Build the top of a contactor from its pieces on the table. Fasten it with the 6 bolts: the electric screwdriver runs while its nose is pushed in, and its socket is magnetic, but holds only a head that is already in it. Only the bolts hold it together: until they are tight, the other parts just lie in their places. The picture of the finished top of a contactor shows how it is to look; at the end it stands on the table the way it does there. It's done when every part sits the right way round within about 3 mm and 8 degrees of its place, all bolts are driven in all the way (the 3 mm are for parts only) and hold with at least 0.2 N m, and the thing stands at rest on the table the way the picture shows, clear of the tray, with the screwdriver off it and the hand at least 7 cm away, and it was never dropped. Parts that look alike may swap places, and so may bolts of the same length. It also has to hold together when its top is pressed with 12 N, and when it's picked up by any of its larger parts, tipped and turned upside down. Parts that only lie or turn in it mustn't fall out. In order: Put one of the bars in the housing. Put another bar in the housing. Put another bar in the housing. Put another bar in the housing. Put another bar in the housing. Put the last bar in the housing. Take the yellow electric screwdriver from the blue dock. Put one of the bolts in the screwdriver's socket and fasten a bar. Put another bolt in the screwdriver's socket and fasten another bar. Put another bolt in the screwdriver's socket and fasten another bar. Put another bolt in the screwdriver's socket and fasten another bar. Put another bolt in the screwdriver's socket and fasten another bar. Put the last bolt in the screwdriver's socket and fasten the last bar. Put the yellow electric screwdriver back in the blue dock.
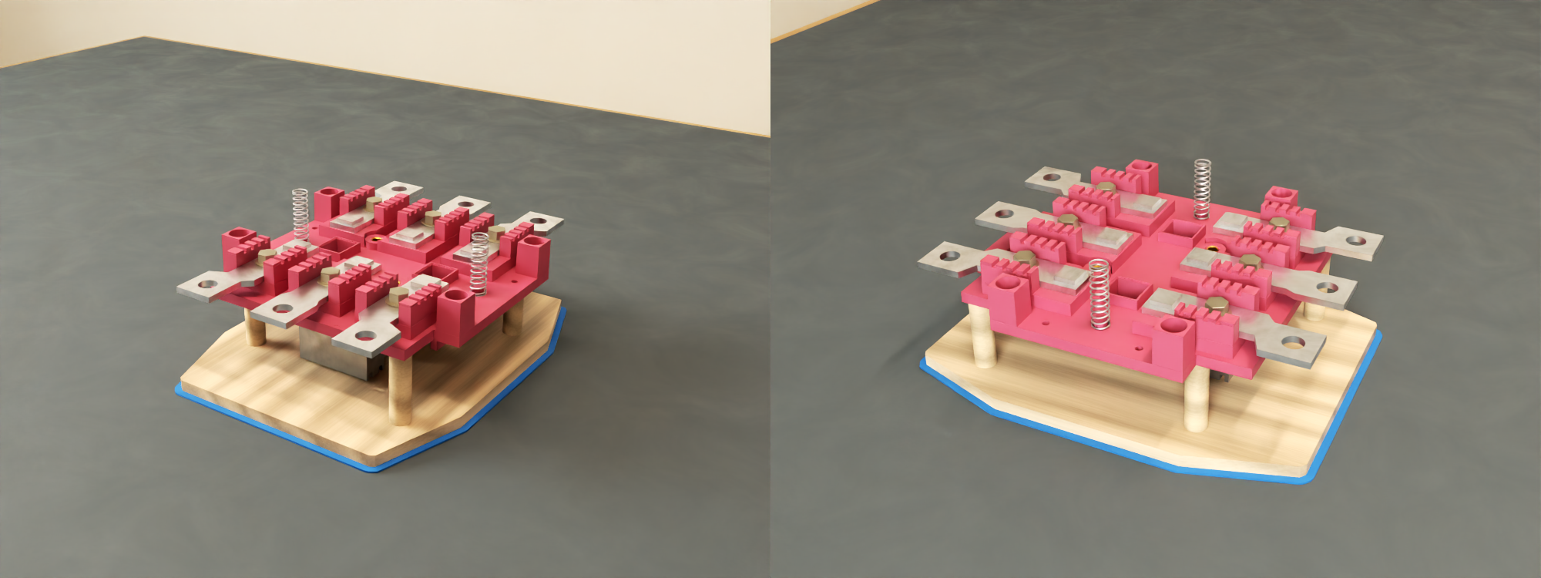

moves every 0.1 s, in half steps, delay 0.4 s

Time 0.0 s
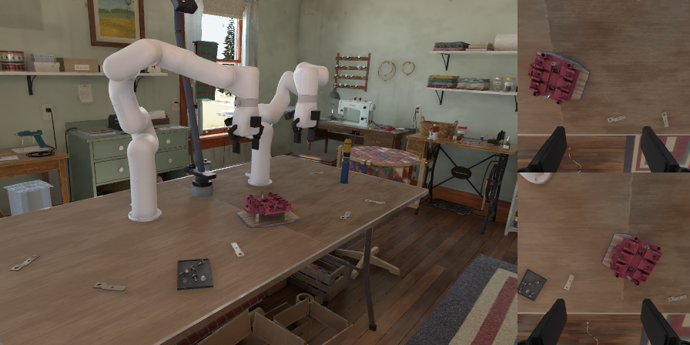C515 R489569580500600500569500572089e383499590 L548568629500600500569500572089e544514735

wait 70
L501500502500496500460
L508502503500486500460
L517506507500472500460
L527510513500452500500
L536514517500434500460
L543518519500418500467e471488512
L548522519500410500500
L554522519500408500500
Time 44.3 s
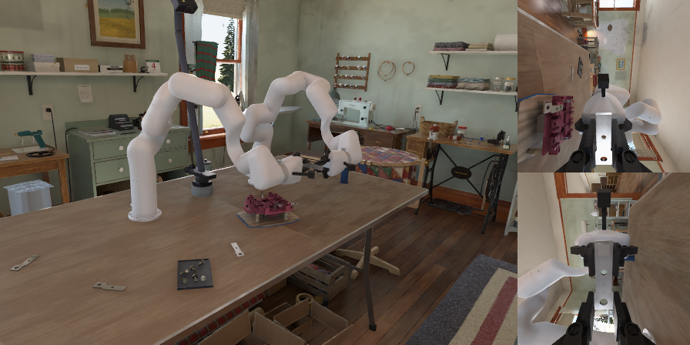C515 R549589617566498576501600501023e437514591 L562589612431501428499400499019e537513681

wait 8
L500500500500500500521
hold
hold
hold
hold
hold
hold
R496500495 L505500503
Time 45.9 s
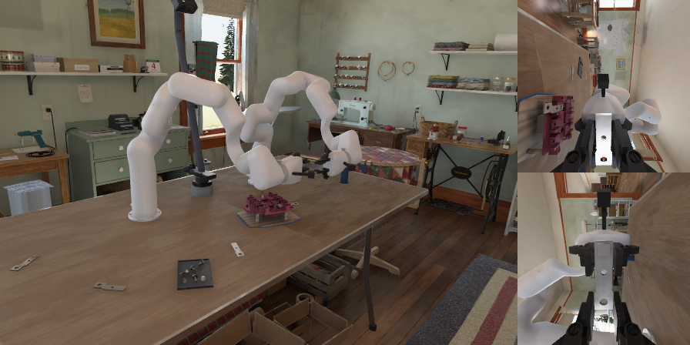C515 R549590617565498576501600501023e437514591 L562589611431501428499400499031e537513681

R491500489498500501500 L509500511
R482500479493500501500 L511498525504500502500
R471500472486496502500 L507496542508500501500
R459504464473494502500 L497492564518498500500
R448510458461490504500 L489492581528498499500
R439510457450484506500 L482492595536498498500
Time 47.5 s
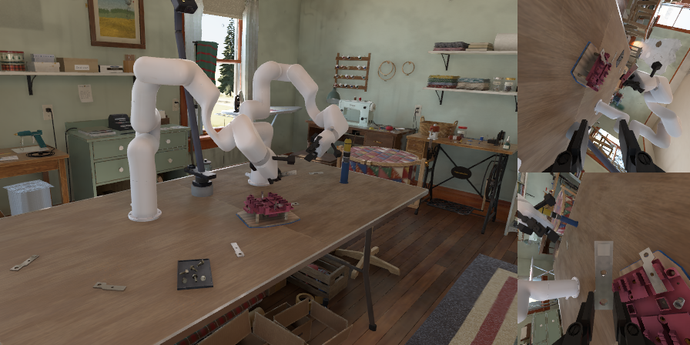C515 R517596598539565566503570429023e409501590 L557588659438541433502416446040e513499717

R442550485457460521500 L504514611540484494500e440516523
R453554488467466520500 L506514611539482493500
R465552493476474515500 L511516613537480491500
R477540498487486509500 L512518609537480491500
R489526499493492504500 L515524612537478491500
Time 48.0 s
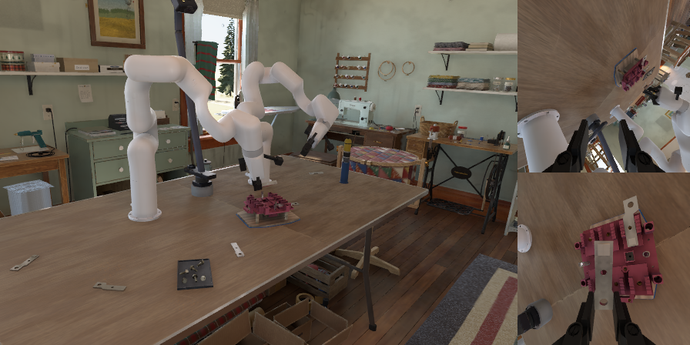C515 R499605592509592538525535410023e402500590 L557591688449565444509440421040e494502731

R496512498 L518526612536476490500
R498504501 L519530611534476487500
L524536609534476487500
L528542605532474485500
L536548599532474485500
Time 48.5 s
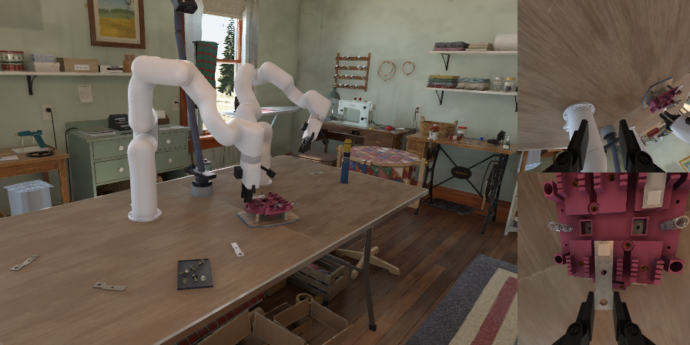C515 R490617590492598520540521411023e406500591 L559596718463584460522467408040e483505731

L542554588531472484500
L550562576530472482500
L554564565525474481500
L556562546522478483500
L552558532518482487500
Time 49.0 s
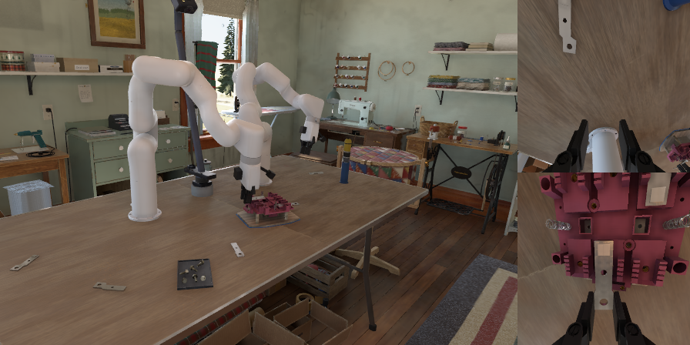C515 R490617590492598519540521411023e407500591 L566606745481596479541488410040e485503727

L539542517512488490500
L525528510509494492500
hold
L506504500
hold
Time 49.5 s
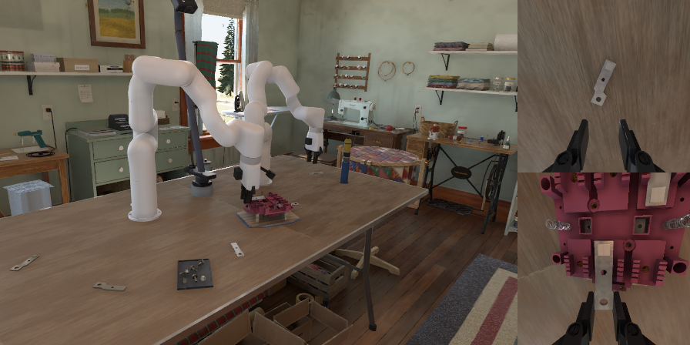C515 R490617590492598519540521411023e407500591 L579621760496600496559499419040e505499722

hold
hold
hold
hold
hold
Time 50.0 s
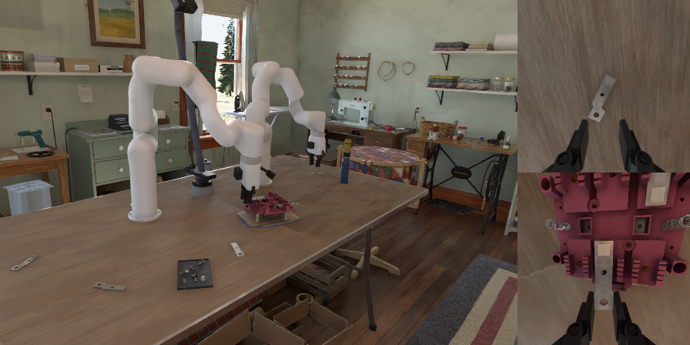C515 R490617590492598519540521411023e407500591 L582625761500600500561500421040e511499721

hold
hold
hold
L500500500500498500500
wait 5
R502500499498500501500
R502504499
R502506499498500501500
R499508498
R499508498
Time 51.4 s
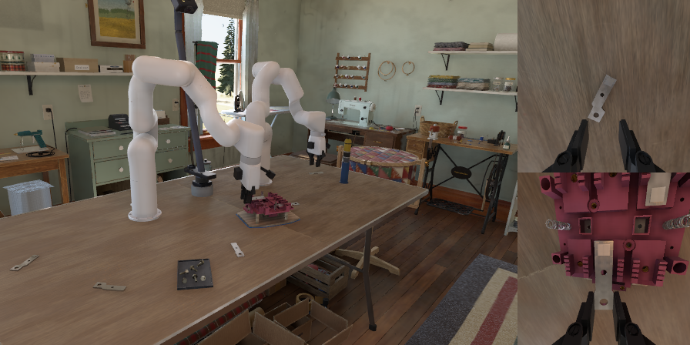C515 R490617590492598519540521411023e407500591 L582625761500600500562500422040e511499721

R500506497
R502504496
hold
R500502497
R500502497
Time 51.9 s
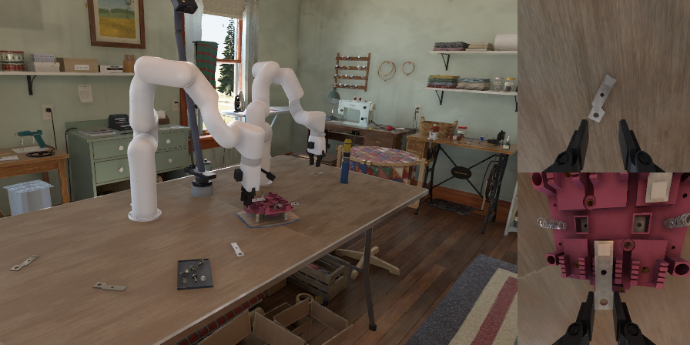C515 R490619589491598518540520411023e408501592 L582625761500600500562500422040e511499721

R500504497497502500500
R500506500490502495500
R500508500483500493500
R500508500479500491500
R498508501479500491500
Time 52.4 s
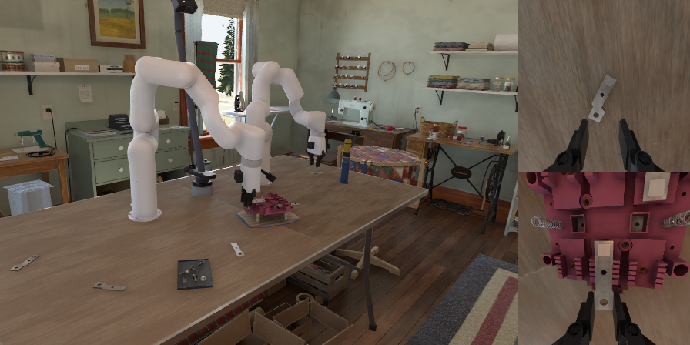C515 R490620588491598518540520411023e409501592 L582625761500600500562500422040e511499721

R498504501485500492500
R498504501490500495500
R500504500495500497500
hold
hold
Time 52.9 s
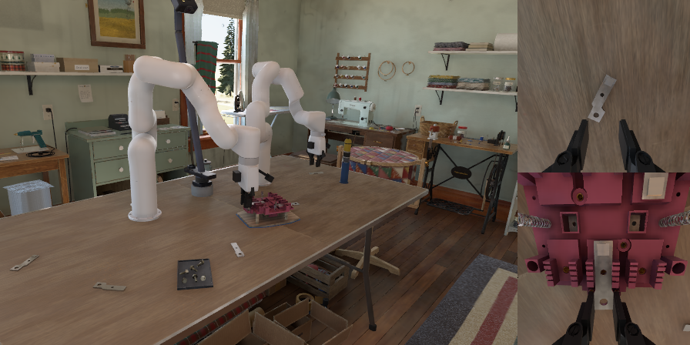C515 R490622589498600503540503408023e406500592 L582625761500600500562500422040e511499721

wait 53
R500502500500500500517
hold
hold
hold
R501498502
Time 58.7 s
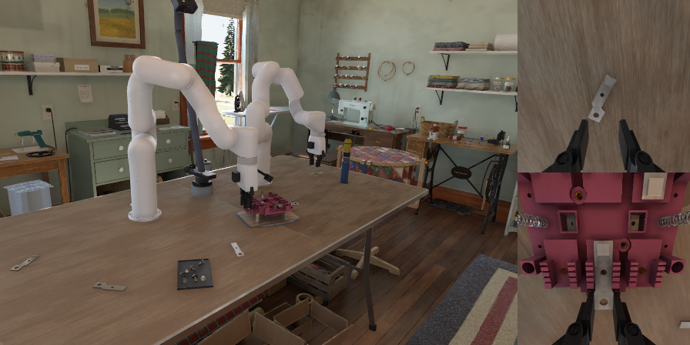C515 R490622589500600499540500408023e405500592 L582625761500600500562500422040e511499721

hold
R500496500 L500498500500504500500
R500492500 L500496500500510500500
R502484499500498500500 L500494503500520500500
R500470494500494500500 L500496506500534500500
